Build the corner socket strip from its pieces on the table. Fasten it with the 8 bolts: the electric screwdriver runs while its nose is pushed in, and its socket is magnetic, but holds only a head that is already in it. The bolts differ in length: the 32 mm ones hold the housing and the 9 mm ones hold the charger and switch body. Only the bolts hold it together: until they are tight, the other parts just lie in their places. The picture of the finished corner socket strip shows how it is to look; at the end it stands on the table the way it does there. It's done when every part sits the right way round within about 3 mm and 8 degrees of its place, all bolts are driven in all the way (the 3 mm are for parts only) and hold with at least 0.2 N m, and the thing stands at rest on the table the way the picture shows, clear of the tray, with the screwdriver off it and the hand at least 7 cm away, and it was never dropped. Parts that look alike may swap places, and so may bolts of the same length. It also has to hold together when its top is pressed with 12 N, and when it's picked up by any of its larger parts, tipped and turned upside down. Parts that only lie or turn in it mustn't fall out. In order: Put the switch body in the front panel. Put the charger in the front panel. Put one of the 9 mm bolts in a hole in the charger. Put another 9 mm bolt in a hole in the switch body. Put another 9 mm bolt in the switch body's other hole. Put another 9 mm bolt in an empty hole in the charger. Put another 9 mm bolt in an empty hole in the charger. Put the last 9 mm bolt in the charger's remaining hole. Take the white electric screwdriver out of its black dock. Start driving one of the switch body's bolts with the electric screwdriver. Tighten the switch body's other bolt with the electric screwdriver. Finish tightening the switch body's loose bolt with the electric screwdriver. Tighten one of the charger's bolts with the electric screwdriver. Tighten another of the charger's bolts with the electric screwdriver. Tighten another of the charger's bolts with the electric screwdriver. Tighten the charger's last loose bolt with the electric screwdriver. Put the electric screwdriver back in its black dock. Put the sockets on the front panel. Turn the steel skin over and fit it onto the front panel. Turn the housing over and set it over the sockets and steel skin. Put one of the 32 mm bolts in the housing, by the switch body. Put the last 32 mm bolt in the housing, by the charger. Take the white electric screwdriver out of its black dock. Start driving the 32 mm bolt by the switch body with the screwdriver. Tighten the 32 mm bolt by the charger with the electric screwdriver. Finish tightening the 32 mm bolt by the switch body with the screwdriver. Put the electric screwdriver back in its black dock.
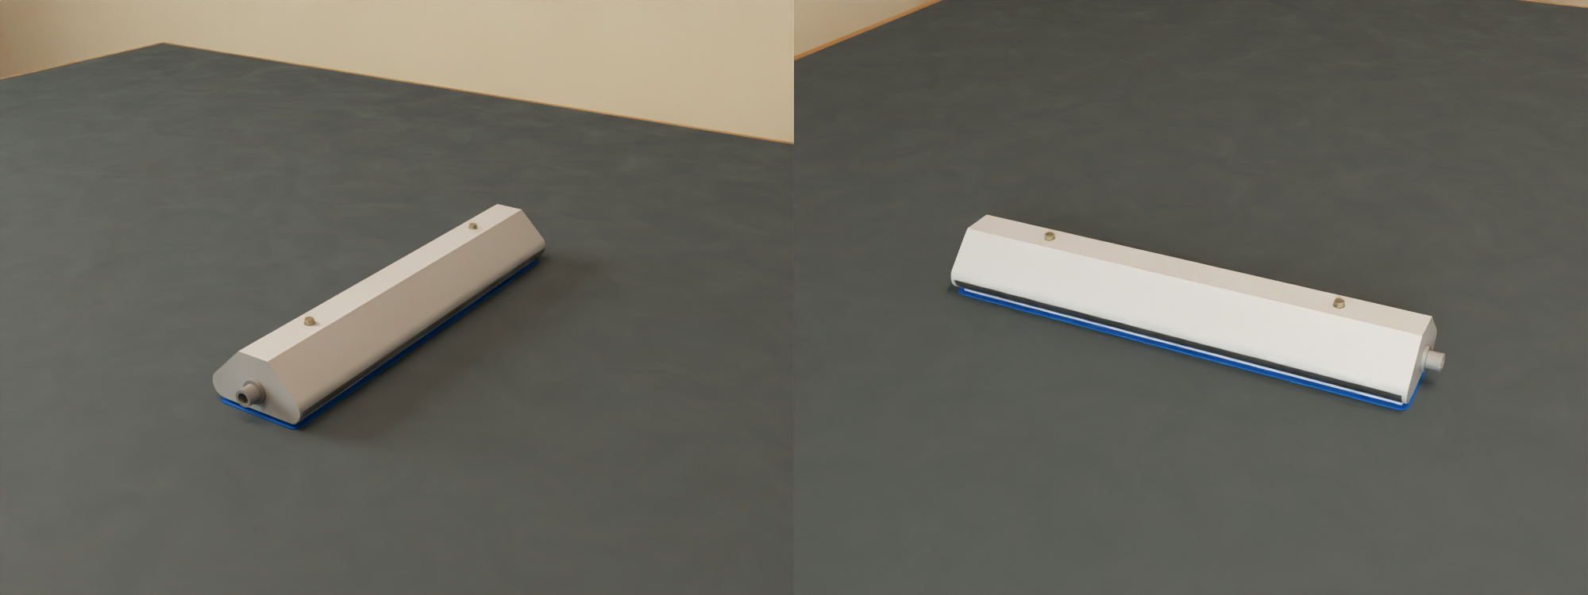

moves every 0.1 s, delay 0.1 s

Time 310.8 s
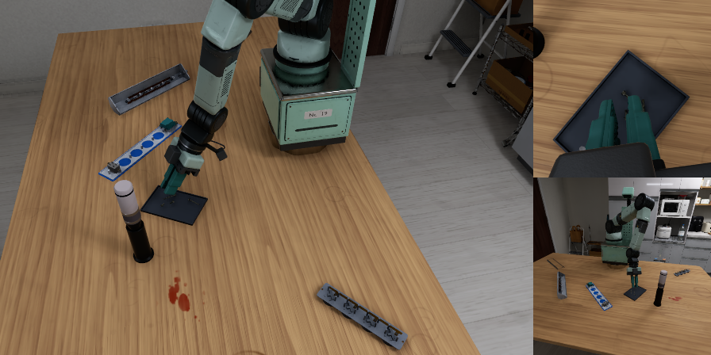C545 R439704444451583472451500587013e492577453

R499510500495500508500
R499511500495499509500
R499512500495500509500
R500512499496500507500e508526486
R500512499
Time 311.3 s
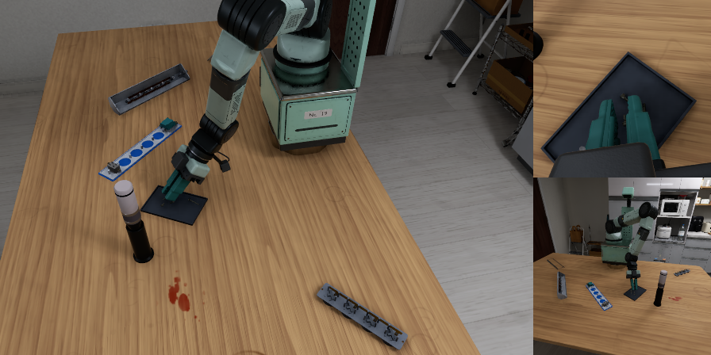C545 R439710444440573466450500587013e494589446

R500508500499500501500
R500504500
hold
hold
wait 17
R501500500500500501500
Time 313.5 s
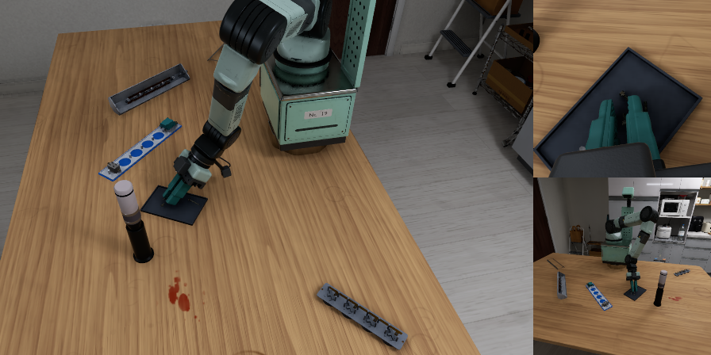C545 R439713444439571465450500587013e495595443

R501501499501499501500
R501502499501499501500
hold
hold
R500500500
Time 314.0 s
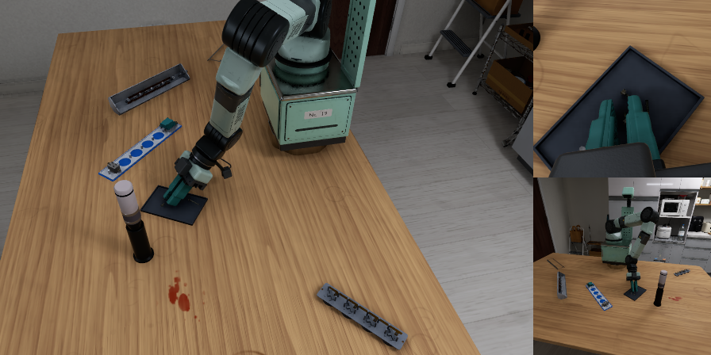C545 R439713443438570465449499586013e496596442

R500500500500500500487
hold
hold
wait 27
R500496500
R500488501
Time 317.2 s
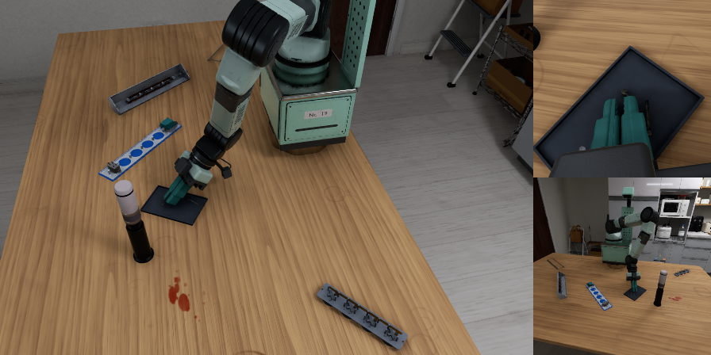C545 R439713443438570465449499586006e496596442

R497484507500502497500
R491486516500504492500
R486490523500507488500
R484494527501508485500
R483495529501509483500
